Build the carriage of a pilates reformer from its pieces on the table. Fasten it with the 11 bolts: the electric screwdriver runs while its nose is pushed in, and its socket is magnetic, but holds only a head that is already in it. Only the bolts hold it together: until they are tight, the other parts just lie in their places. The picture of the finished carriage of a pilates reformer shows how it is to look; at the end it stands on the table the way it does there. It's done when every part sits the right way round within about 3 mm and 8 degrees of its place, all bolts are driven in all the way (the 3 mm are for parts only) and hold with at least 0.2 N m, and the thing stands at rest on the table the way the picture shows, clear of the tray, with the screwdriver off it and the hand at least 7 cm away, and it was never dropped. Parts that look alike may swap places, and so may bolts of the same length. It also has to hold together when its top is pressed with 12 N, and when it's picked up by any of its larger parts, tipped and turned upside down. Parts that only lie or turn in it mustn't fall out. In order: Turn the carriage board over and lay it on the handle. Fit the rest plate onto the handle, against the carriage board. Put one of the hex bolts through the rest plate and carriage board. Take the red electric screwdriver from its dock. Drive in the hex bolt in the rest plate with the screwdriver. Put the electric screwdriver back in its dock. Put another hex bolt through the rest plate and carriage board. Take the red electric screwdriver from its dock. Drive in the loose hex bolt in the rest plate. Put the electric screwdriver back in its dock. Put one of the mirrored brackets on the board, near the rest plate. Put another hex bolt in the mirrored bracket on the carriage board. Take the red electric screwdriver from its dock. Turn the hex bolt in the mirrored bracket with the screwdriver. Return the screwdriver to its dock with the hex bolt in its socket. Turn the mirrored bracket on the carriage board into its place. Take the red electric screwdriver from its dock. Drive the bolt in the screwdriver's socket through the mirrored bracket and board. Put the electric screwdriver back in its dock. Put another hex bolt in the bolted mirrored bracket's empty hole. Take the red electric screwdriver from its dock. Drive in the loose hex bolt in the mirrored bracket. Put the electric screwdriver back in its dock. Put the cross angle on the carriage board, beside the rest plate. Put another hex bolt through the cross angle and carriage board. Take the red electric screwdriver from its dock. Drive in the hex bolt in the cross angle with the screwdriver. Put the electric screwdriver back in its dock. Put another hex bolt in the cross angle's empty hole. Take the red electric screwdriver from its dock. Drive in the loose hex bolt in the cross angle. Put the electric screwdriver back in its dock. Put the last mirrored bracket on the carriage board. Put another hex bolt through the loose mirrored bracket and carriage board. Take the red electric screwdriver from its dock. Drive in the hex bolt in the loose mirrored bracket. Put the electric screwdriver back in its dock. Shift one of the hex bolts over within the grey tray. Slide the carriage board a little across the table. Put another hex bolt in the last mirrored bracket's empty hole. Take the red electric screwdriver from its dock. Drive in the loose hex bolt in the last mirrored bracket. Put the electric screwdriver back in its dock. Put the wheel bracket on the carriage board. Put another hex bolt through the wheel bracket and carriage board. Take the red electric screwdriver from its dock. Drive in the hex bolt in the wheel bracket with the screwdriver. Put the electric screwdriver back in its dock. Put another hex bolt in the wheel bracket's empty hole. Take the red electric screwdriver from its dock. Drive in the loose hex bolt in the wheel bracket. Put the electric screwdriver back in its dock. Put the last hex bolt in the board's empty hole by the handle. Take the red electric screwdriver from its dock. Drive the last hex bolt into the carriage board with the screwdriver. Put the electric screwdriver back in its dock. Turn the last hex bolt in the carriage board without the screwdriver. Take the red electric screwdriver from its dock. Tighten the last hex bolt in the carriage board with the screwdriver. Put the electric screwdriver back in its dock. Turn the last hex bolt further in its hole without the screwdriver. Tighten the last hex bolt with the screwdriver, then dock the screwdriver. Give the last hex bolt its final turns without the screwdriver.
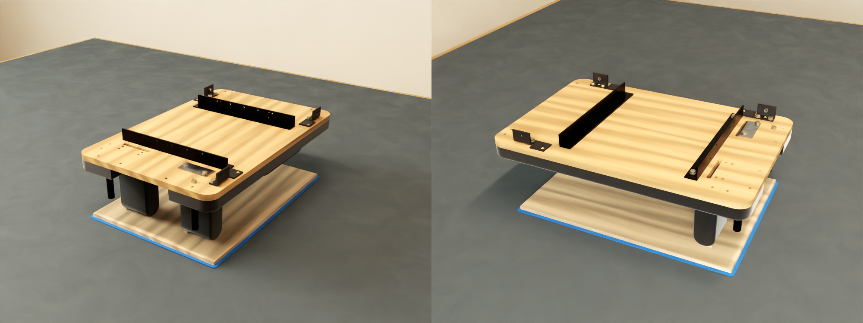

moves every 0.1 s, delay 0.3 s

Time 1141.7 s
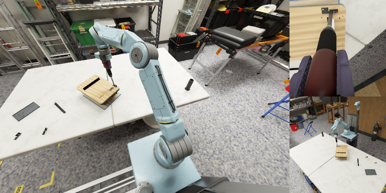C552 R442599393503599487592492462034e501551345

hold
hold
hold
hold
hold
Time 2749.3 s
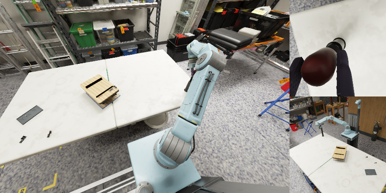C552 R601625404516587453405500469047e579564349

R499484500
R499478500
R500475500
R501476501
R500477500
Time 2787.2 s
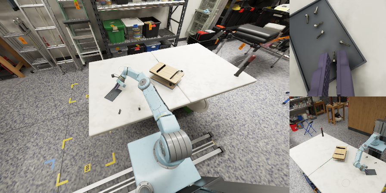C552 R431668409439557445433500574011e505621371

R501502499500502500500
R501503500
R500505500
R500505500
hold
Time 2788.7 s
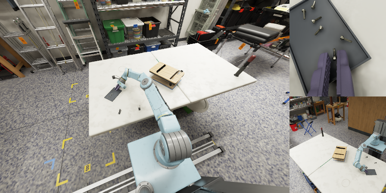C552 R431672409437557447435500576011e509622372

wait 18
R501501499
hold
hold
R500501500500500500503
R500501500500500500503
R500501500500500500497
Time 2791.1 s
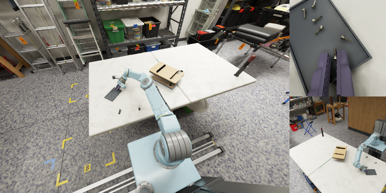C552 R431672409437557447435499576011e510621372

hold
hold
R500501500500500500497
hold
hold
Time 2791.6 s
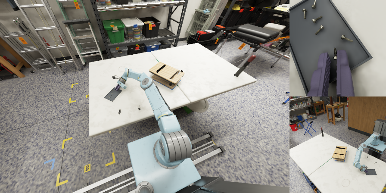C552 R432672409437557447435499576007e510622372

R499501500
R499500500
R499500500
R499499500
hold
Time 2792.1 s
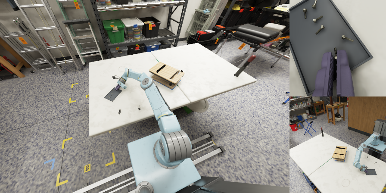C552 R432672409437556447435500576006e510622372

R499497500
R500495500
hold
hold
hold
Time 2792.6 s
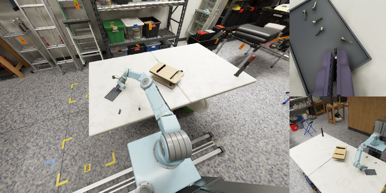C552 R431671408437557447435500576006e510621372

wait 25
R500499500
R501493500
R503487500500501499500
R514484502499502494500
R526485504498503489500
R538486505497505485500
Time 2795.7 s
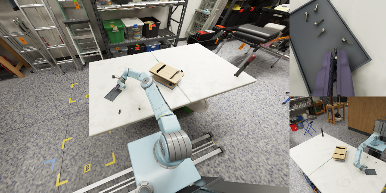C552 R431669408437557447435500576006e510619372

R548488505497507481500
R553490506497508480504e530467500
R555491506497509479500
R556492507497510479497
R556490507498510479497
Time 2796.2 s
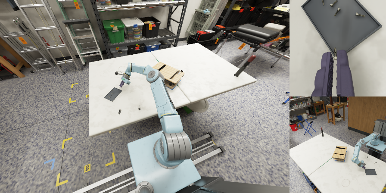C552 R447662410447568449443516581007e522604374

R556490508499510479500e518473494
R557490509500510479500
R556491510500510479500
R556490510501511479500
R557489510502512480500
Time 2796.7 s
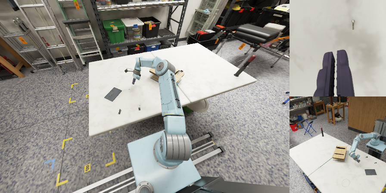C552 R478656414467583454471537588005e535588372

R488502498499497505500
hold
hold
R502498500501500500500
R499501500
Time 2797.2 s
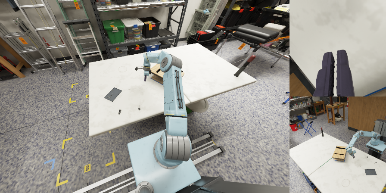C552 R498653418481589458492541591005e537580369

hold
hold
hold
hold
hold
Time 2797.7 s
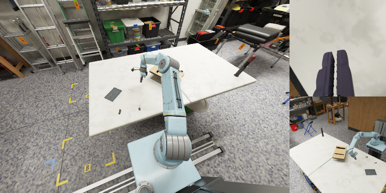C552 R493654416479588457487541590005e537581369

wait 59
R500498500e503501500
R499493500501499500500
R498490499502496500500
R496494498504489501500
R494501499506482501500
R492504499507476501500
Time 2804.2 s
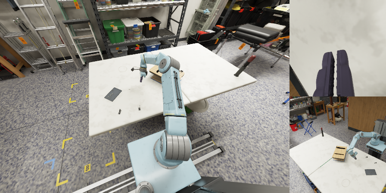C552 R493653416480588457487541590005e537581369

R491505498508473501505
R491505498507471501500
R491505497506469500500e487499499
R491505497505470499500
R491506498504470499500
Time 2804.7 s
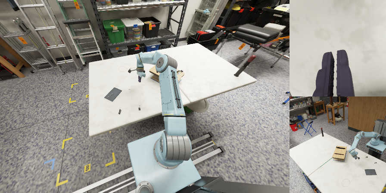C552 R490653415492592463454530584011e532578368

R491506498503470498500
R491505498501470497500
R491504498500469496500
R491505498499469496500e482503498
R491504498497470495500
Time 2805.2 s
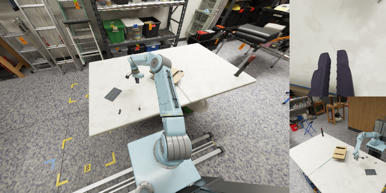C552 R485656414513595472415525547010e524578367

R491505498496471495500
R489505498495470494500
R490505498494470493500
R489504498493472493500
R490504497491472492500
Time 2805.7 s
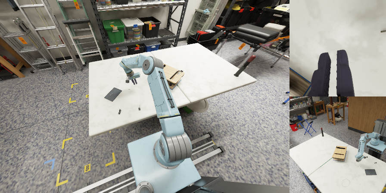C552 R480658413534592483406533492010e512579366

R489504497490472491500e477509495
R489504497489472491500
R491504497488473490500
R491504497487474489500
R491504498486475489500
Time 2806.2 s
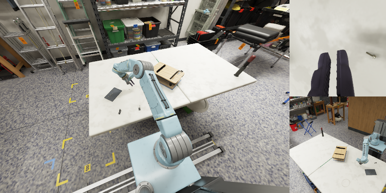C552 R474661412553584493431539439010e499583363

R491504498485476489500
R490504498484477488500
R490503497483478487500
R492502498485481488500
R493504499487485490500
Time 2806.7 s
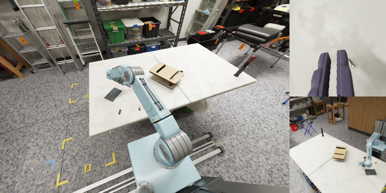C552 R469663411570572503476527407010e486589359

R495510499490490493500
R498514499494494496500
R499513500498497498500
R500509500
R500506500
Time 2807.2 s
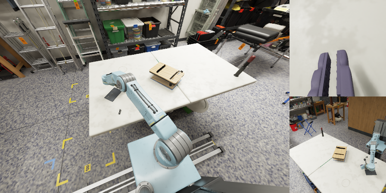C552 R465666410580559510511502401010e475598354

R500504501
hold
hold
hold
hold
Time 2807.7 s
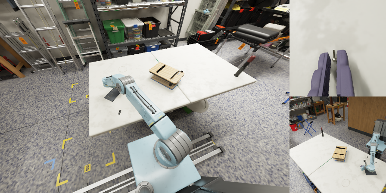C552 R464671410581557511513500401010e474602354

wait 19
R500501502500501500500
R500502502
R500504501
R500504500
hold
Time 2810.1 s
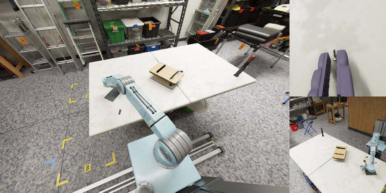C552 R464671410581557511513500401010e474603354

R500501500
R500501500
hold
R500501500
R500501499
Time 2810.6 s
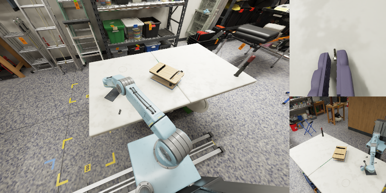C552 R464673410581557510512500401010e473605354

R500502499
R500502500
hold
R500500500
hold
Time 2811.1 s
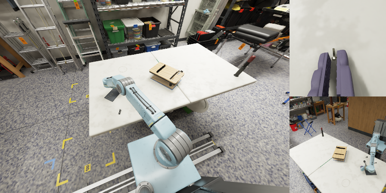C552 R464673410581557510512500401010e473605354

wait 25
R500500501
R500501502
R500501502
hold
hold
R500501501500500500503
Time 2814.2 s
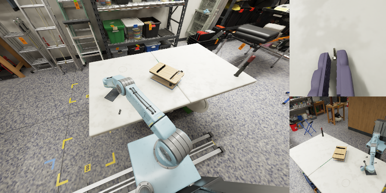C552 R464673410581557510512500401010e473606354

R500501501500500500503
R501501501500500500503
R501501501500500500495
hold
hold
hold
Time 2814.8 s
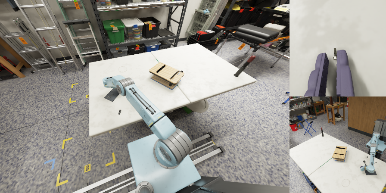C552 R464673411581557510512500401013e473606354

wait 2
R500500500
hold
R500499499
R500498500
R500497501
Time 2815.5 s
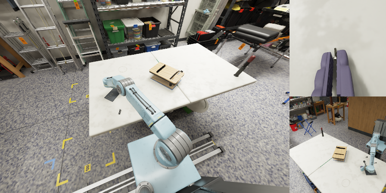C552 R464673411581557510512500401007e473606354

R500496501
hold
hold
hold
hold
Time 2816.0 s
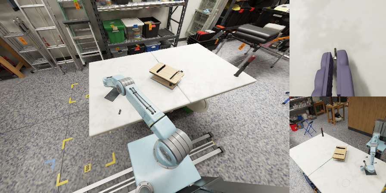C552 R464672411581557510512500401007e473605354

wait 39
R500498500
R500492500
R503486500502502501500
R510485501508507503500
R518486503514512505500
R525490504518517506500
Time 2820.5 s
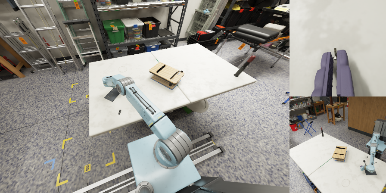C552 R464670411581557510512500401007e473604354

R529492505521520507500
R530493506523521507500
R531493506523523507500e531480511
R530494505522523507500
R531492505522523507500
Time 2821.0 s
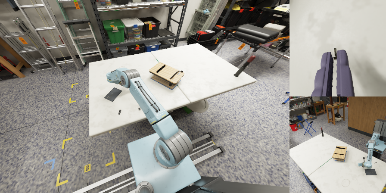C552 R475664412578562507486527405007e483591358

R531491503521524506500
R532492503521525506500
R530492503520526505500
R529492503520526505500e529487504
R529492504519526504500
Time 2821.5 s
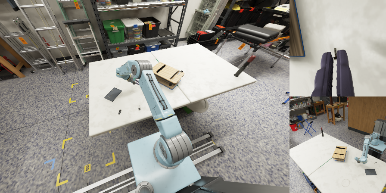C552 R492660415571570502445557439007e500579362

R530491505519526504500
R529491505518527504500
R530491505518527503500
R530491504517527502500
R530492503517528502500e526491500
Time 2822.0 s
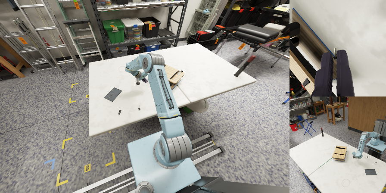C552 R509655417564577496423564497007e515571363

R531493504517529502500
R532494504516529502500
R530492504515529501500
R529490504514528501500
R529490504514529500500
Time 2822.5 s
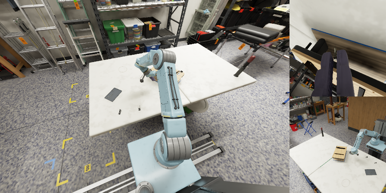C552 R525651419557582490435552556007e528567363

R530491504514529500500
R530492505513530500500e520499498
R530492504512530499500
R530492505512531498500
R529491506512530498500
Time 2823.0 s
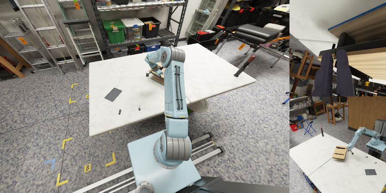C552 R542647421548586484478530593007e538563361

R527492505510527498500e515504500
R523494504508524498500
R518497503506519499500
R512499503504513499500
R508502502502507499500
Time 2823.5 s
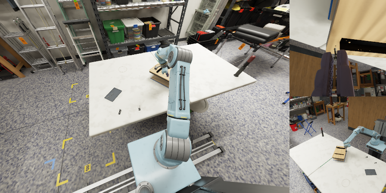C552 R557642424540589478533508594007e547564361

R503506500501503499500
R501506500
R501504500500500500500
hold
hold
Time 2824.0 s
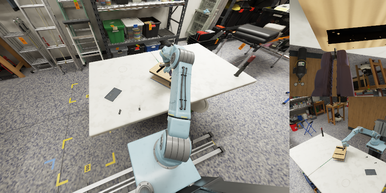C552 R564642425537590476553501585007e550566362

hold
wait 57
R500502501
R499506501
R498509501
R499508500
